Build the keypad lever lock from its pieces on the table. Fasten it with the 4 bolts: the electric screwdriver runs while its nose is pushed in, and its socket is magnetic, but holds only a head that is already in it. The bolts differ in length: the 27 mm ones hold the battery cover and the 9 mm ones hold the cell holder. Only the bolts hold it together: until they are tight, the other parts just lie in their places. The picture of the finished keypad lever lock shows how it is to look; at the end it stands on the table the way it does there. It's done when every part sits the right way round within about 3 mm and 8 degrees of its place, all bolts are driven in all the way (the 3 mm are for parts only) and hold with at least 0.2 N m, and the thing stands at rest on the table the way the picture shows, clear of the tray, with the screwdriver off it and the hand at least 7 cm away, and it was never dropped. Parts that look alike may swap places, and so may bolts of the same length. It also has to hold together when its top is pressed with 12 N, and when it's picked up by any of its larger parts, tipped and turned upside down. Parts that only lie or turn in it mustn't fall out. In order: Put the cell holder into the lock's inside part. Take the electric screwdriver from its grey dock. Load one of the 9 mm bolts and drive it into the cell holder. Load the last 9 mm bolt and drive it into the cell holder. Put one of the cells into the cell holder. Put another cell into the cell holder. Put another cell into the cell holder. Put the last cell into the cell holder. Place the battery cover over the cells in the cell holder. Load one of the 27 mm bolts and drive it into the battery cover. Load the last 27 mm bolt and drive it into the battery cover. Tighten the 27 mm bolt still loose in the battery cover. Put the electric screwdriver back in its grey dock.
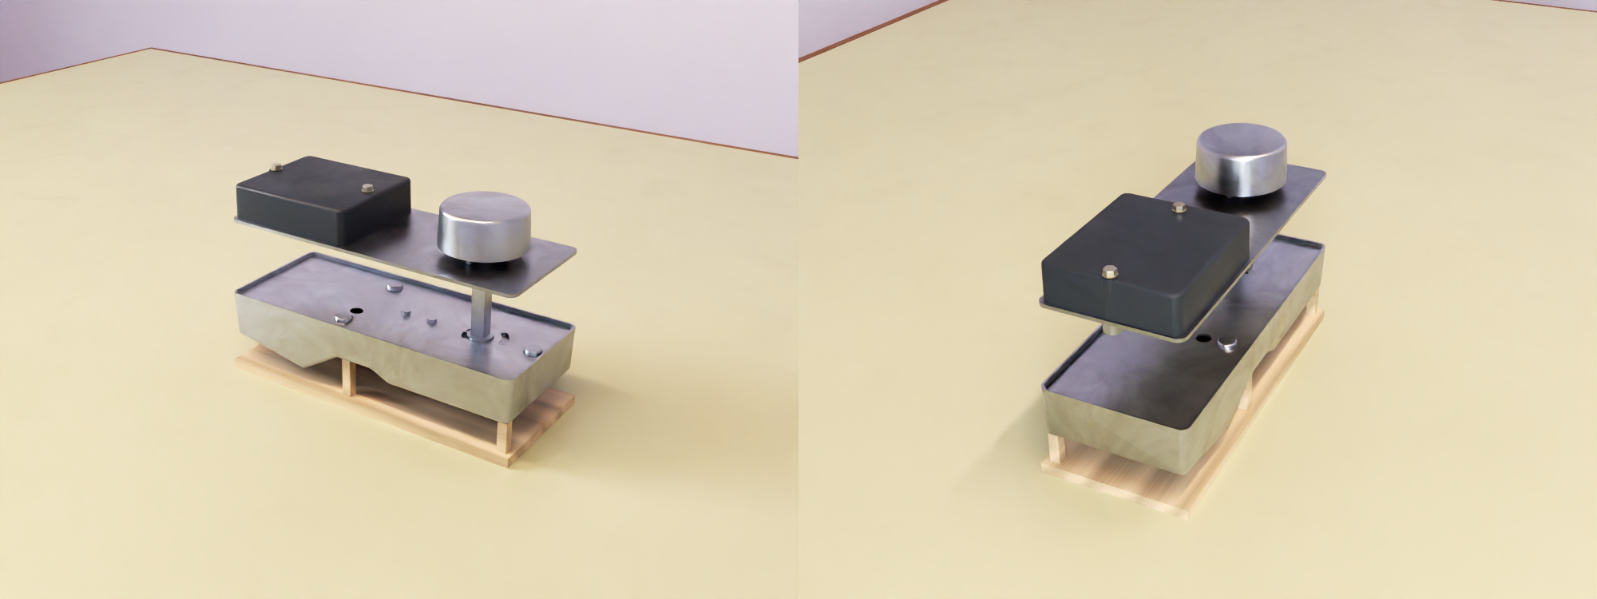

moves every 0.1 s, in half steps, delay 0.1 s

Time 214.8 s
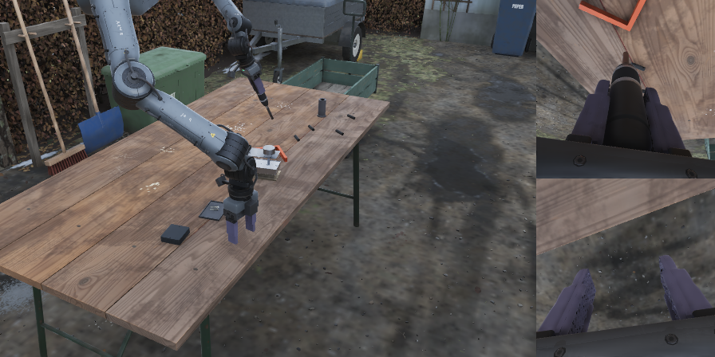C528 R481704541500600500561500580066e417594544 L492667749537591520451500587033e434559791

B501498505
B503496510
B505494516
B506492521
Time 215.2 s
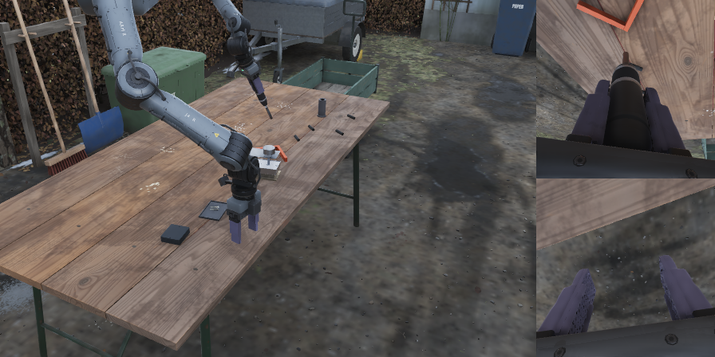C528 R484704542500600500559500581066e419594543 L491667750536591521450500586033e433559791

B507490526
B509488530
B511486535
B512484540
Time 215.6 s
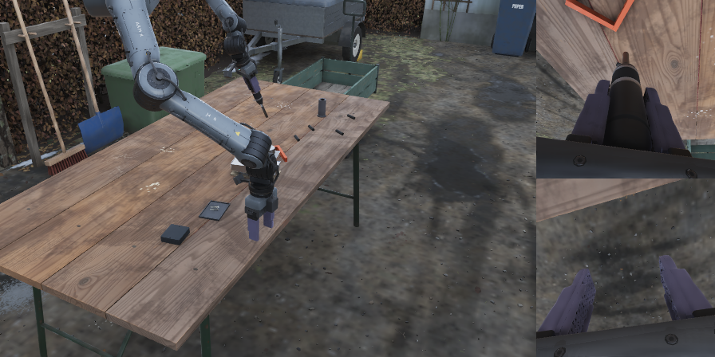C528 R500704547500600500551500586066e436594541 L485667754534591525441500581033e423559789

B513482544
B514481549
B516479553
B517478557
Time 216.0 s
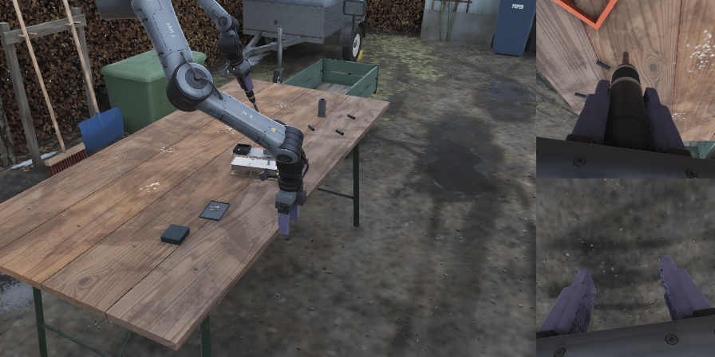C528 R518704555500600500539500592066e452594541 L477667759531591529432500573033e413559786

B519477560
B520475564
B521474568
B521473571
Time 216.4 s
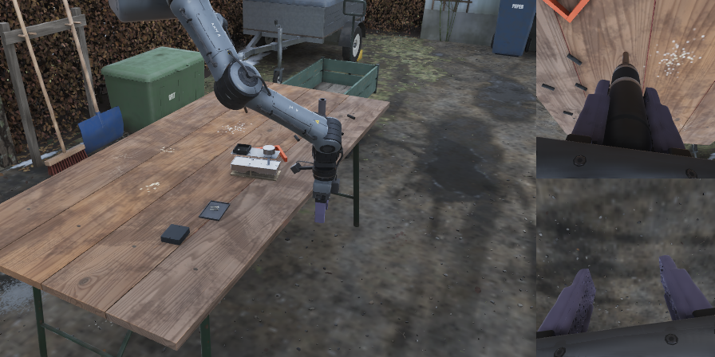C528 R544704571500600500521500598066e481594545 L465667764525591534419500559033e398559779

B522472573
B523471576
B524470578
B525469580
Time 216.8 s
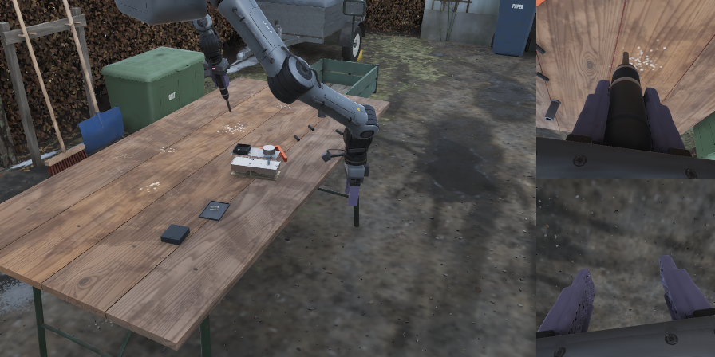C528 R570704597500600500498500600066e513594557 L449667766516591539408500539033e380559766

B526469581
B526468583
B526468584
B526468585
